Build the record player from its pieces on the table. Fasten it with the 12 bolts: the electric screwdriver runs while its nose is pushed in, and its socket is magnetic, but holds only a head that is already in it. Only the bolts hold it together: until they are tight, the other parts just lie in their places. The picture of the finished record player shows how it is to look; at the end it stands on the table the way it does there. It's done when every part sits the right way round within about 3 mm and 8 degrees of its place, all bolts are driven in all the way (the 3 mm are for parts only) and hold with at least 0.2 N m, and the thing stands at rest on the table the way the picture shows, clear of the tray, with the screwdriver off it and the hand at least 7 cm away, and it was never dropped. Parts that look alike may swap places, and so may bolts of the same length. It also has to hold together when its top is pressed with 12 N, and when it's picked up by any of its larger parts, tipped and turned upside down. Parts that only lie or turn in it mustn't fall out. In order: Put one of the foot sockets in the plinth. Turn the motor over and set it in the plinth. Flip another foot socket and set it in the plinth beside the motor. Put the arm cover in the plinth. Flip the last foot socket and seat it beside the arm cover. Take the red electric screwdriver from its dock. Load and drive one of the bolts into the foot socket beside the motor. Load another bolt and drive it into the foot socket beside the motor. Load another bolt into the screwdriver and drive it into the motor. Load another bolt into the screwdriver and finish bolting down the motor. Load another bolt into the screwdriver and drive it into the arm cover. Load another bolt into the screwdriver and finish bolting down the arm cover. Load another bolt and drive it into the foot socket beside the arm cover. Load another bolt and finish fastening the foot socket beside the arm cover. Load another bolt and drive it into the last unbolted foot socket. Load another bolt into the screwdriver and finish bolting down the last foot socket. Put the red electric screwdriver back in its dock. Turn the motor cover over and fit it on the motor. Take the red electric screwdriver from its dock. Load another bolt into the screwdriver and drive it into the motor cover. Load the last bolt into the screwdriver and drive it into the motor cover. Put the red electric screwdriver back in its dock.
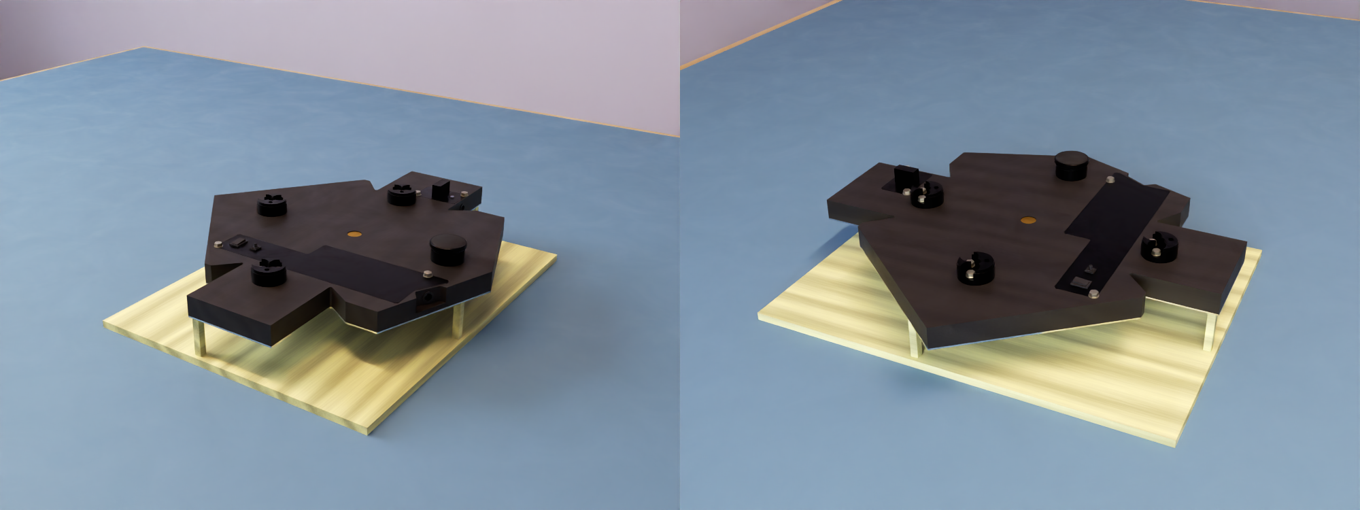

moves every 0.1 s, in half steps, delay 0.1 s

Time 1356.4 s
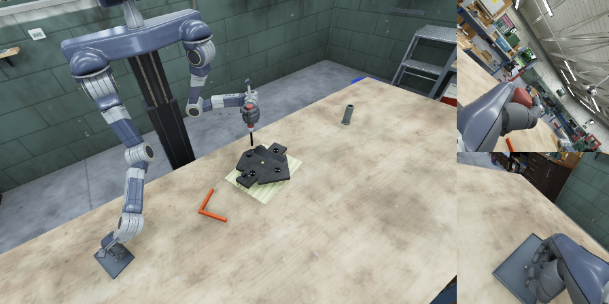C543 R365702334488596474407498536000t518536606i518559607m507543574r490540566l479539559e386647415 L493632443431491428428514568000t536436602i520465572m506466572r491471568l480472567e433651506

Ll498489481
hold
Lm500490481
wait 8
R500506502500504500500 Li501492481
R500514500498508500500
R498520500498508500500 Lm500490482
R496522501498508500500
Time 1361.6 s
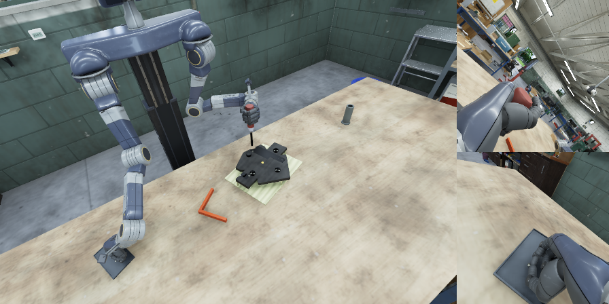C543 R364707334486596475409498542000t518539606i520551607m507543564r490541558l479541552e384646411 L493632443431491428428514568000t536436602i520465572m505466572r491471568l480472567e433651506

Rl500501499
R498496502
Rm500501499r500502499
hold
Lm500490482
hold
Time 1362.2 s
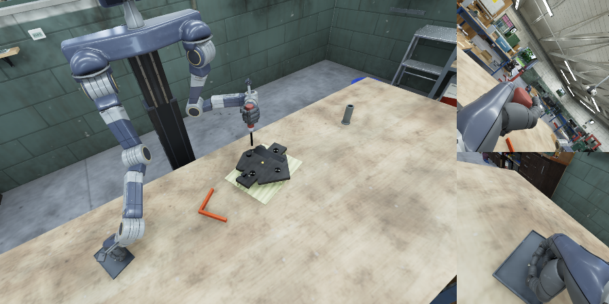C543 R364706334486596475409498542000t518539606i520551607m507545562r490543556l478542551e384646412 L493632443431491428428514568000t536436602i520465572m505466572r491471568l480472567e433651506

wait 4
Lr499487481
hold
hold
hold
Ri500497498 Li501492481
hold
Lt498491494
Ll498489482
hold
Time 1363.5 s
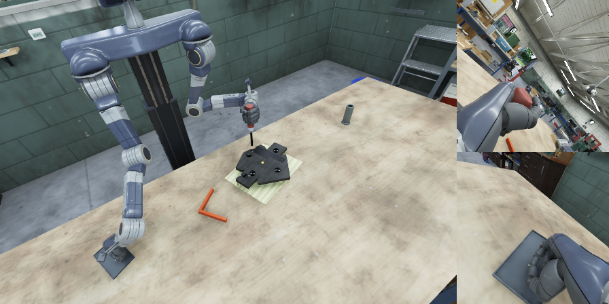C543 R364706334486596475409498542000t518539606i519551607m507545562r490543556l478542551e384646412 L493632443431491428428514568000t537436602i519465572m505466572r491471568l480472567e433651506

hold
hold
hold
hold
Lr498487481
Lt497491495
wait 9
R500496502 L498498498
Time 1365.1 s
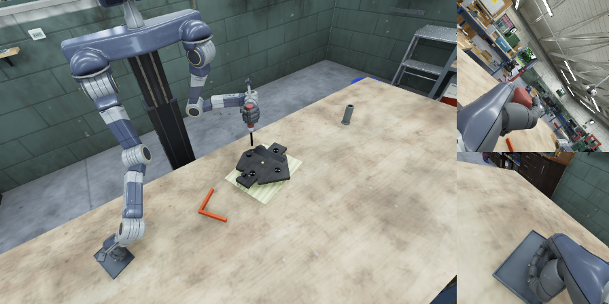C543 R364706334486596475409498542000t518539606i519551607m507545562r490543556l478542551e384646412 L493632443431491428428514568000t536436603i519465572m505466572r491471568l480472567e433651506

R500484502 L494498487502500502500
R503472504498498500500 L488496471505502505500
R503462508494492503500 L485494454505504509500i502492481
R508458511488486504500 L480492436506506513500
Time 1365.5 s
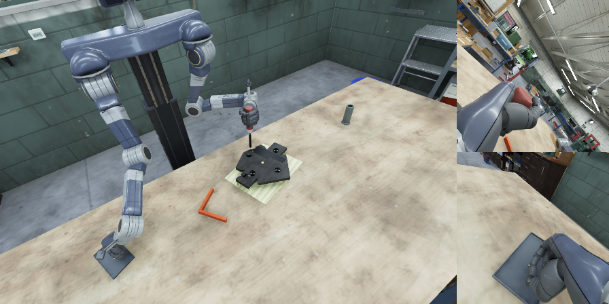C543 R365700334486595472408498540000t518539606i519551607m507545562r490543556l478542551e384648414 L491632437430489429428509569000t536436603i519465572m505466572r491471568l480472567e433651507

R514458514485480506500 L476490423506506515500
R521458517481474509500 L475490413509506517500
R525462521477468511500 L474492407509506519500m500490482
R526466523475466512500 L474492407509506519500
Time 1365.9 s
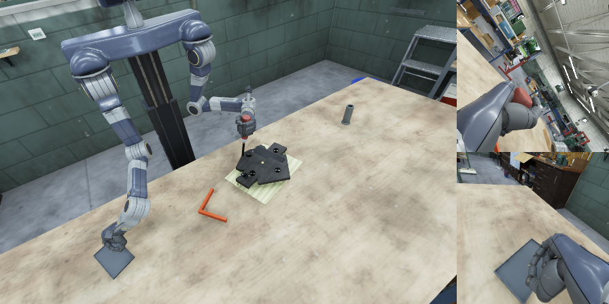C543 R369691337487589457402496522000t518539606i519551607m507545562r490543556l478542551e379653428 L486630418428483433432496573000t536436603i520465572m505466572r491471568l480472567e438652509

R526470523475466512500 L473492411509506519500
R528472524475466512500 L469492412509506519500t498490494
R530472526477468509500 L467492410509506519500
R534476525479470509500 L466494408511506519500
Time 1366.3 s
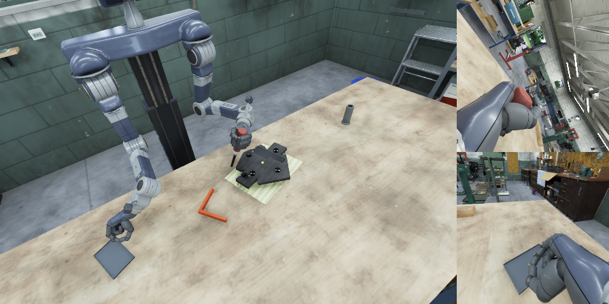C543 R376684342493579439401490497000t518539606i519551607m507545562r490543556l478542551e368655442 L479628398427475436438482577000t537436603i520465572m506466572r491471568l480472567e447654506

R541482528481472509500 L468494408511506517500
R547490533483476507500 L470492409509504517500
R552496537485480506500 L474492409509504519500
R554500539487482506500 L474492409511506519500
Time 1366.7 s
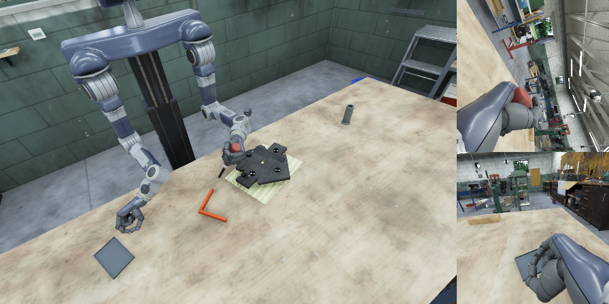C543 R387681348502570428403482481000t518539606i519551607m507545562r490543556l478542551e361655448 L473627377428469438445470578000t537436603i520465572m506466572r491471568l480472567e458655496

R554502539487482506500 L475492411511506519500
R552502539487480506500 L473492413509506519500t497490493
R550500539487480506500 L473490415509506519500
R550498539487482506500 L476488419509506519500
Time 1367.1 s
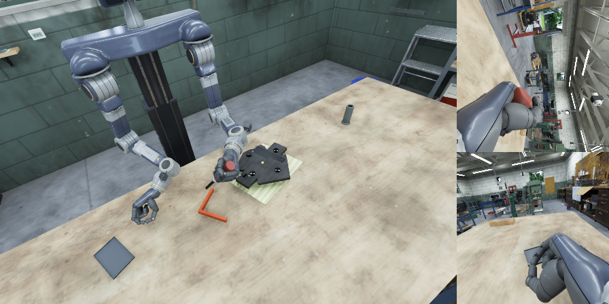C543 R399681356509562422408475469000t518539606i519551607m507545562r490543556l478542551e356654450 L467626358430462440455458579000t536435602i520465572m506466572r491471568l480472567e467653482

R553500541487482506500 L477488425509506517500e533476435
R556502540487482506500 L479490436508504513500
R556502540487482506500 L487494455505502509500
R558500540487480506500 L492496475
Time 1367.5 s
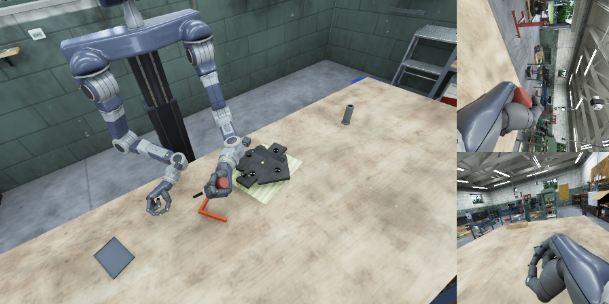C543 R411682365517555418415467460000t518539606i519551607m507545562r490543556l478542551e356654448 L463624344432457441463450579000t536435602i520465572m506466572r491471568l480472567e472649470

R556500536487480506500 L499496492502500502500
R553502533488482504500 L500496500
R547502531490484503500 Lt497491495
R538502527490486503500
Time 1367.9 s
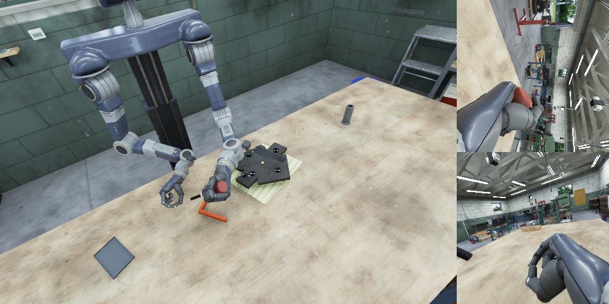C543 R423682372527548417422460452000t518539606i519551607m507545562r490543556l478542551e358655445 L463624342432457441464450578000t536435602i520465572m506466572r491471568l480472567e472648469

R527500518492490503500 L498498502502500500500
R518498513
R507498507500498500500
hold
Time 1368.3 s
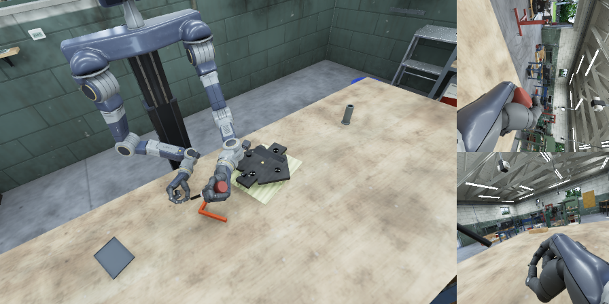C543 R428682375530546416425457450000t518539606i519551607m507545562r490543556l478542551e359655444 L463624342432457441464449578000t536436603i520465572m506466572r491471568l480472567e472648469

hold
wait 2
Rt500505497
hold
hold
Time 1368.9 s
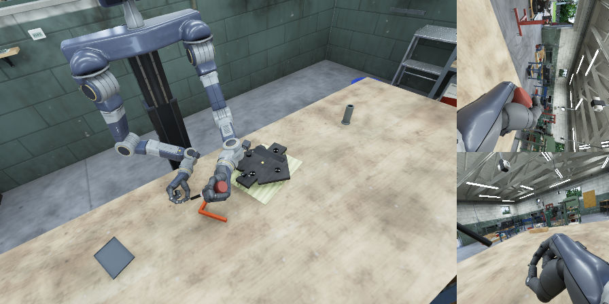C543 R428682374530546417425458449000t518539605i519551607m507545562r490543556l478542551e359655444 L463624342432457441464449578000t536436603i520465572m506466572r491471568l480472567e472648469

Ll498489481
Ri501497499
hold
Lt498490494
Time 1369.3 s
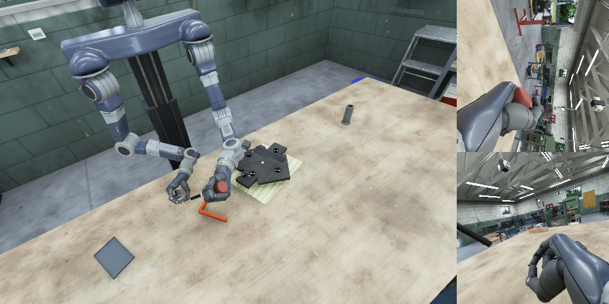C543 R428682374530546417425458449000t517539605i519551607m507545562r490543556l478542551e359655444 L463624342432457441464449578000t536436603i520465572m506466572r491471568l480472567e472648469

hold
Ri500496498
hold
hold
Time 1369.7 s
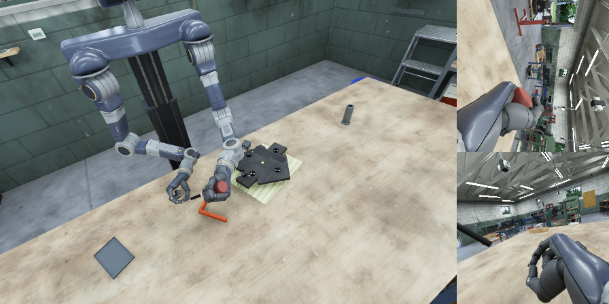C543 R428682374530546417425458449000t517539605i520552608m507545562r490543556l478542551e359655444 L463624342432457441464449578000t537436603i520465572m506466572r491471568l480472567e472648469

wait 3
Lt497490493i501492482
hold
Rt502505497
hold
hold
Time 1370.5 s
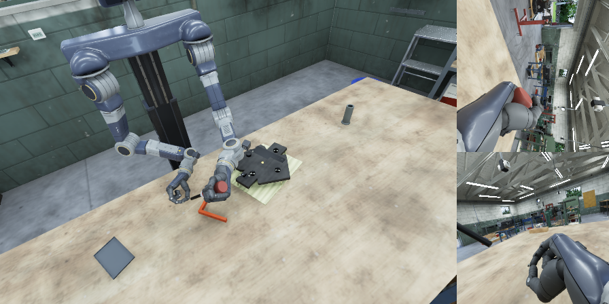C543 R428682374530546417425458449000t517539605i519551608m507545562r490543556l478542551e359655444 L463624342432457441464449578000t536435602i519465572m506466572r491471568l480472567e472648469

hold
hold
hold
Ll498489482
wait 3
R504494499
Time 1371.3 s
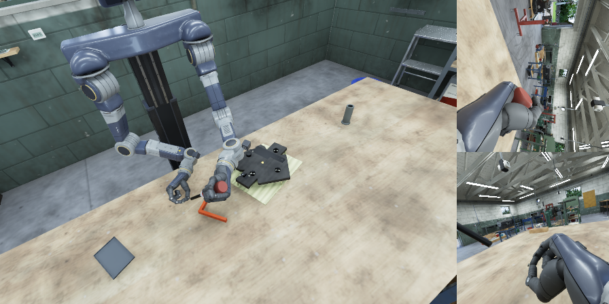C543 R428682374530546417425458449000t518539605i519551608m507545562r490543556l478542551e359655444 L463624342432457441464449578000t536435602i519465572m506466572r491471568l480472567e472648469

R512486496500500498500 Lt497491495
R521476491503498493500
R530466485504498489500
R536460483504498487500 Li502493482
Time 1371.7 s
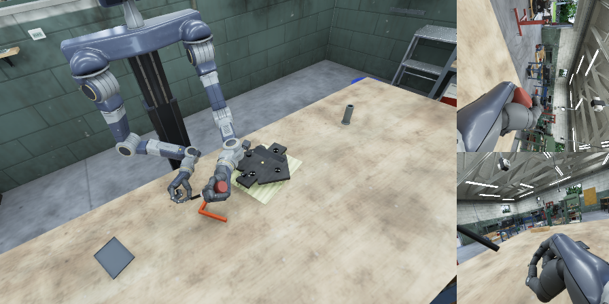C543 R433677372533546418423462448000t518539605i519551608m507545562r490543556l478542551e362655443 L463624342432457441464449578000t536436603i519465572m506466572r491471568l480472567e472648469

R538460482504498487500
R532466485504498489500
R525472488503498493500
R513480494
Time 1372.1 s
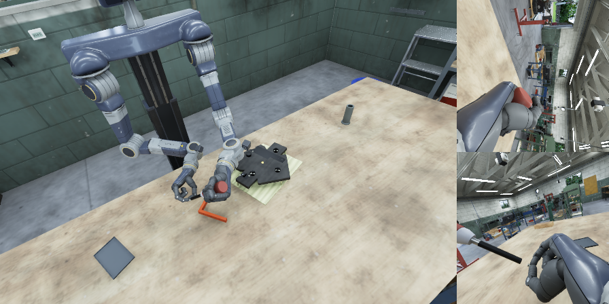C543 R440670368537546420422470446000t518539605i519551608m507545562r490543556l478542551e367655441 L463624342432457441464449578000t536436603i520465572m506466572r491471568l480472567e472648469

R506486499
hold
hold
Lt498490494
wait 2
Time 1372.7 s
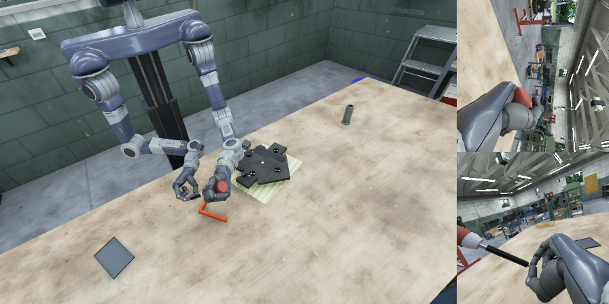C543 R441668368538546420422470446000t518539605i519551608m507545562r490543556l478542551e368655440 L463624342432457441464449578000t537436603i520465572m506466572r491471568l480472567e472648469

hold
hold
hold
R500498502 Lt497490493
hold
hold
R498498502
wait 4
Rt500505498
hold
hold
hold
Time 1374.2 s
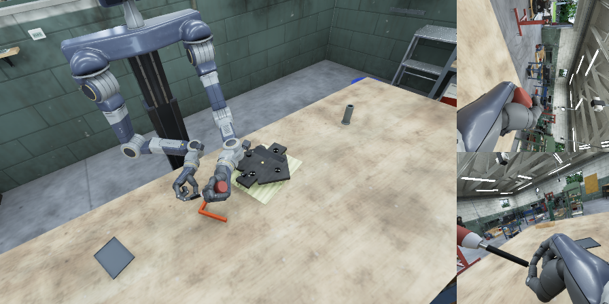C543 R441668368538546420422470446000t517539606i519552608m507545562r490543556l478542551e368655440 L463624342432457441464449578000t536435602i520465572m506466572r491471568l480472567e472648469

R500498502
R500496502
R500496502
Rt501505497
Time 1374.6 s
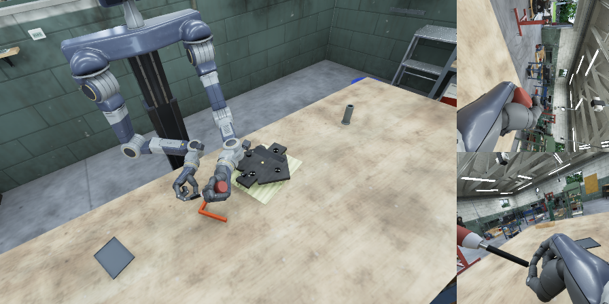C543 R441668368538546420422470446000t517540606i519552608m507545562r490543556l478542551e368655440 L463624342432457441464449578000t536435602i520465572m506466572r491471568l480472567e472648469

hold
hold
hold
hold
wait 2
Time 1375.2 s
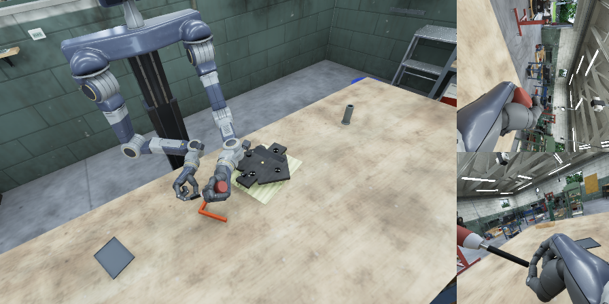C543 R441668368538546420422470446000t517540606i519552608m507545562r490543556l478542551e368655440 L463624342432457441464449578000t536435602i520465572m506466572r491471568l480472567e472648469

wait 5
R496500503
R492502503
R492504503
hold
R498500502
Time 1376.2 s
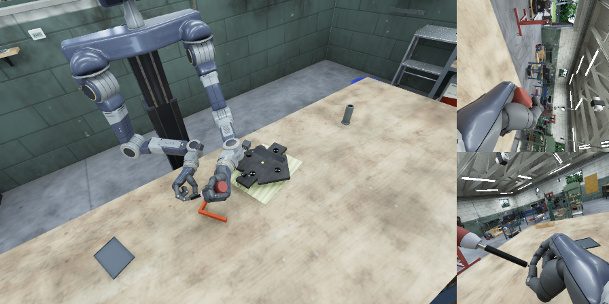C543 R440669368538546420422470446000t517540606i519552608m507545562r490543556l478542551e367655441 L463624342432457441464449578000t536435602i520465572m506466572r491471568l480472567e472648469

hold
Lm499489483
hold
hold
hold
hold
hold
hold
hold
hold
Lm500489483
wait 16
R502496502 Ll498490481
R504496501
hold
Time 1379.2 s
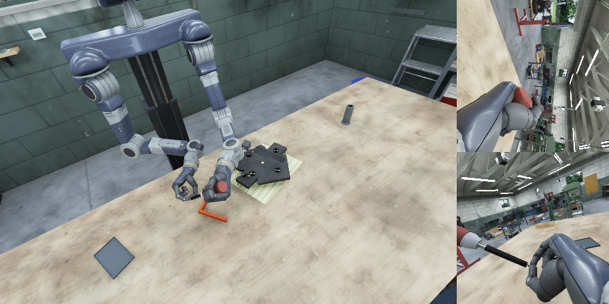C543 R441668368538546420422470446000t517540606i519552608m507545562r490543556l478542551e368655441 L463624342432457441464449578000t536435602i520465572m505466572r491471568l480472567e472648469

R500498502 Lm500490483
hold
hold
hold
Li501492482l498489481
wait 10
R500498502
R502494502
R504494499
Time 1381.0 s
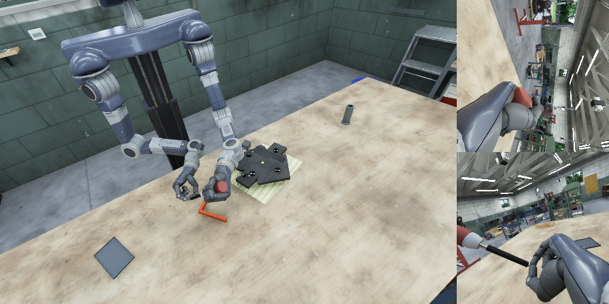C543 R441668368538546420422470446000t517540606i519552608m507545562r490543556l478542551e368655440 L463624342432457441464449578000t536435602i519465572m505466572r491471568l480472567e472648469

Ri501495497
Ll499489481
L498498500
hold
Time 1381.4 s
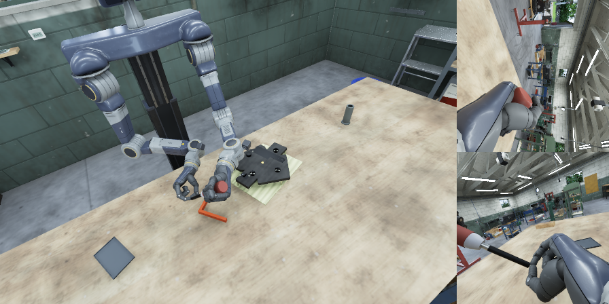C543 R442668368538546420422470446000t517540606i519552608m507545562r490543556l478542551e368655440 L463624342432457441464449578000t536435602i519465572m505466572r491471568l480472567e472648469

Li502493481
hold
Ll498489482
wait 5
R498500502
R497502505
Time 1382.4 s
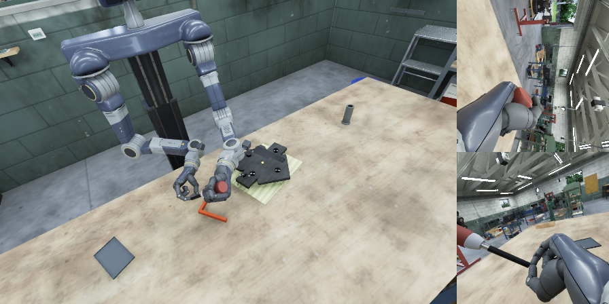C543 R442668368538546420422470446000t517540606i519552608m507545562r490543556l478542551e368655440 L463624342432457441464449578000t536435602i520465572m505466572r491471568l480472567e472648469

R495504505
R493506505
R493506505
Rt500505497
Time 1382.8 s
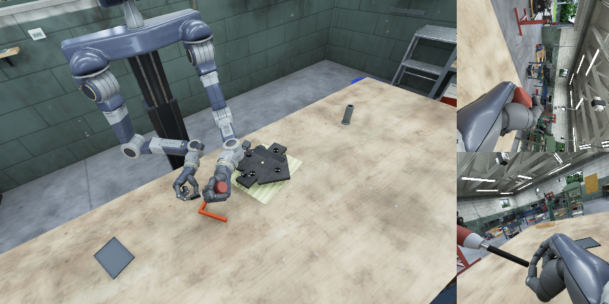C543 R441669369538546420422470446000t518539606i519552608m507545562r490543556l478542551e368655441 L463624342432457441464449578000t536435602i520465572m505466572r491471568l480472567e472648469

hold
hold
hold
Ri501497498
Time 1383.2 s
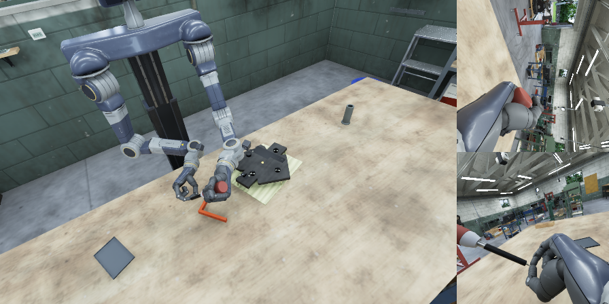C543 R441669369538546420422470446000t517539606i519551607m507545562r490543556l478542551e367655441 L463624342432457441464449578000t536435602i520465572m505466572r491471568l480472567e472648469

Rt501504498i501497498
Rm500499502r500499501l500500501
Rr500499502
Rt501504498i500496498r500500501 Li502492482
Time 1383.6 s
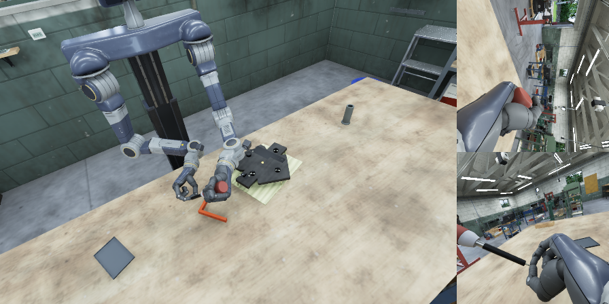C543 R440669369538546420422470446000t517540606i520550607m507545563r490543556l478542551e367655441 L463624342432457441464449578000t536435602i520465572m505466572r491471568l480472567e472648469

hold
Rm500501499r500501499l500500499
Rt501503498l501500500
Rm500500501r500500501 Lt497491495
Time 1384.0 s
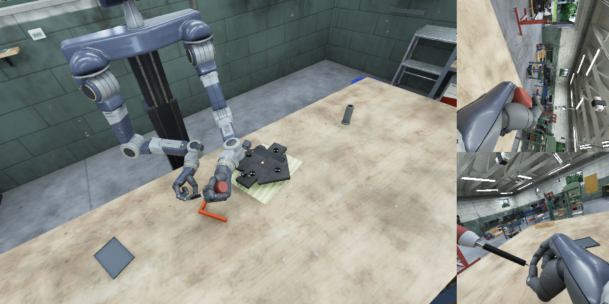C543 R441669369538546420422470446000t517540606i519550607m507545564r490543557l478542552e367655441 L463624342432457441464449578000t536435602i520465572m505466572r491471568l480472567e472648469

Rr500499501l501499501
Ll497489482
Rm500500501r500499501l500499501
hold
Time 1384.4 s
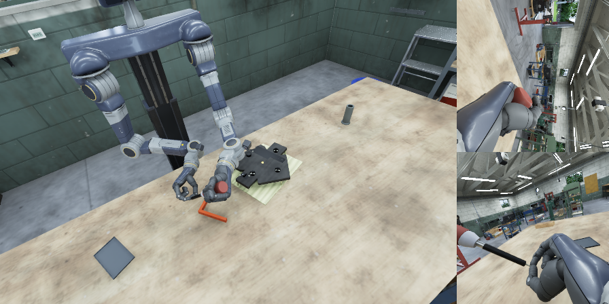C543 R441669369538546420422470446000t517540606i519550607m507544565r490542558l478541553e367655441 L463624342432457441464449578000t536436603i520465572m506466572r491471568l480472567e472648469

Ll498489482
hold
Rm500500501
Lt498490494
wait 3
Lt497490493
hold
hold
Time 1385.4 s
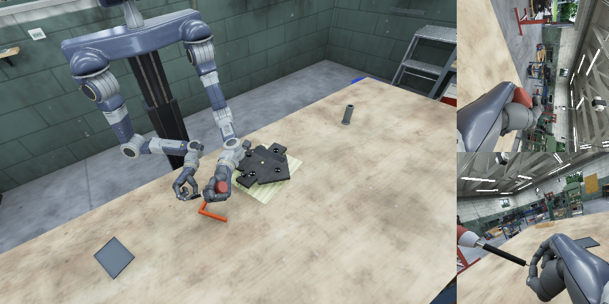C543 R441669369538546420422470446000t517540606i519550607m507544566r490542558l478540553e367655441 L463624342432458441464449578000t537435602i520465572m506466572r491471568l480472567e472648469

Li501492482
hold
hold
Ll499489482
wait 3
Ll498489482
Ri501497498
R498500502t501502499i500499499m500500502r500500502l501500501
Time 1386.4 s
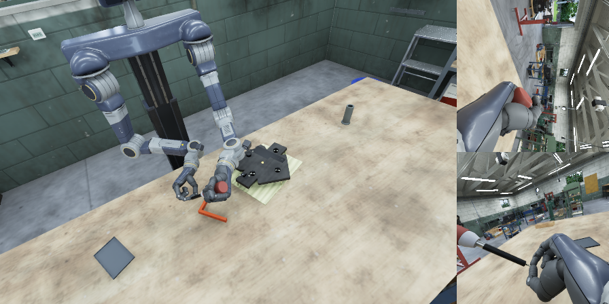C543 R441669369538546420422470446000t517540606i520550607m507544566r490542558l478540553e367655441 L463624342432458441464449578000t537435602i519465572m506466572r491471568l480472567e472648469

Rt501498500i500504500m500498504r500498503l501499504 L500496502
R496502503t501496501i499508501m499499507r500499506l500499503 L502496500
R494502503t501495501i499508501m499500506 L504492499
R491504507t500496500r500500504l500500502 L504490497
R490502514t500498500m500501502 L508488497
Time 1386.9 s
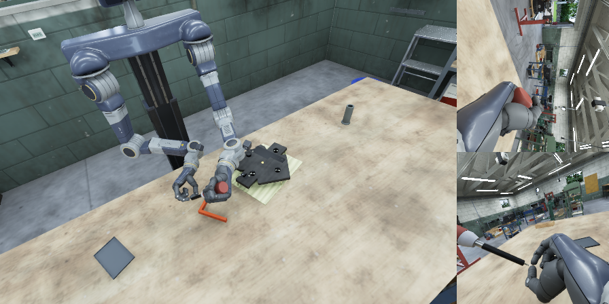C543 R440670369538546420422470446000t518536607i519557608m506543573r490540564l478539556e366655441 L463623342432457441464449578000t536435602i519465572m505466572r491471568l480472567e473648468

R490496528500498502500m500500501 L513488504500498498500
R492490540503496504500r500500501l500500502 L520488513499498496500
R503490550506488511500 L530492528497498492500
R523494557509480517500 L541496545496496488500t497491495
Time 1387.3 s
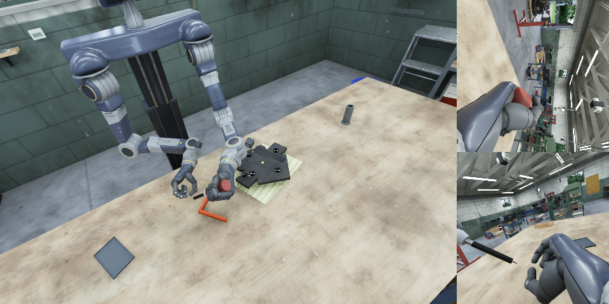C543 R439669376539548422424469443001t518535607i518559608m506544574r490540566l479539558e363655443 L467622343432458440462450578000t536435602i519465572m505466572r491471568l480472567e473648470

R545500560512472525500 L548500562495494482500
R567504557517466530500 L553504571493492481500i502493482
R579506555517462534500 L558506578493492481500l498489482
R583508554517460536500 L560508580493494479500
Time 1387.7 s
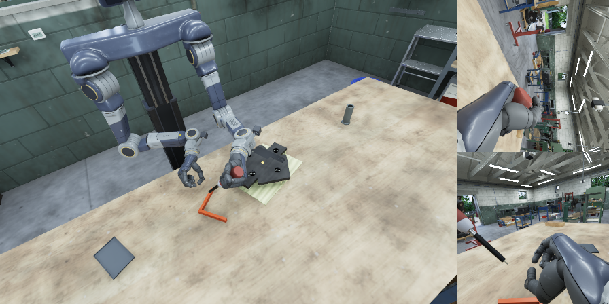C543 R450670389544564437446462425001t518535607i518559608m506544574r490540566l479539559e366655441 L478623357430464438452459578000t536435603i520465572m505466572r491471568l480472567e471652480

R581508555519460536500 L561508582493494479500
R581510553519460534500 L561508582491494479500
R583512553517458534500 L560506580491494479500
R583512553517458536500 L558506578493492481500t497490494
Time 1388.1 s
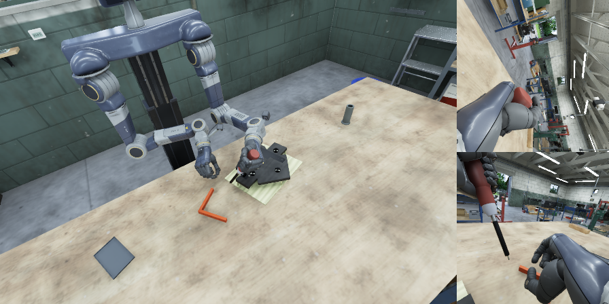C543 R469673401539583460482464408001t518535607i518559608m506544574r490540566l479539559e378654437 L492625374428471436443472577000t536435603i520465572m505466572r491471568l480472567e467654488

R581510555519460536500 L558508580493492481500
R581508555519460534500 L559508584493494479500
R585508552519460534500 L559506582491494479500t497490493
R586508550519460534500 L558506578491494479500
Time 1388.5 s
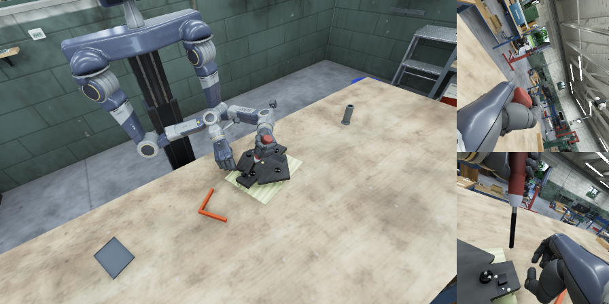C543 R487676414524595482520477405001t518535607i518559608m506544574r490540566l479539559e396649435 L506628392429478433435485574000t536435603i520465572m505466572r491471568l480472567e464655492

R577508543517464530500 L558508578493494479500
R564508535514470526500 L559508582493494479500
R542506526511478519500 L556506581493494479500
R525504521508486511500 L554504577493494479500
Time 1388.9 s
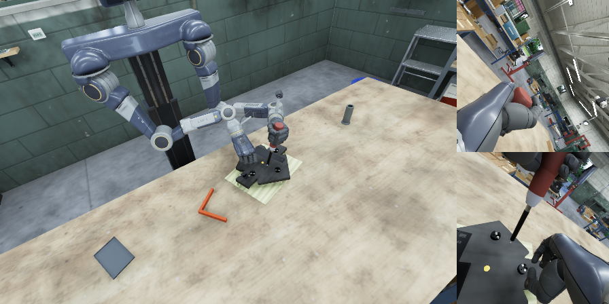C543 R503679424504600497546496411001t518535607i518559608m506544574r490540566l479539559e412639435 L519630410430485430430499571000t536435602i520465572m505466572r491471568l480472566e466655492

R510502511505492505500 L546508566493494481500
L536518555494496485500
L524524537497498490500t498491494
L513526520499498494500
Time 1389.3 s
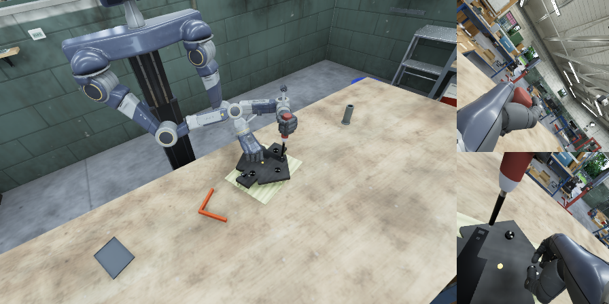C543 R505679426500600500551500414001t518535607i518559608m506544574r490540566l479539559e414638435 L530634423431490428427512568000t536435602i520465572m505466572r491471568l480472566e470654491

L503522508
L496514503
L496506501
L496500501
